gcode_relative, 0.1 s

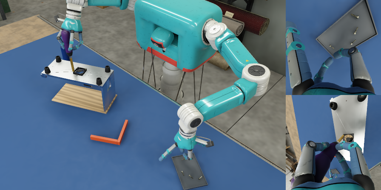R 578 -126 299, 40 12 -91, -81 50 -29, 24, tips 0 -22 121, 16 0 118, 0 15 118, -20 0 120. L 496 468 45, 0 0 -100, 41 91 0, 6, tips 0 10 111, 96 0 108, 0 -10 111, -96 0 108. Base. Camera 1054 800 910, -53 -53 -66, -71 70 1

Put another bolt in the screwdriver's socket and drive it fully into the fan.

T1 G91 G1 X-0.3 Y0.5 Z-0.1 A0.0 B0.0 C0.0 S8.9
T2 G91 G1 X0.0 Y0.0 Z0.0 A0.0 B0.0 C0.0 S6.6
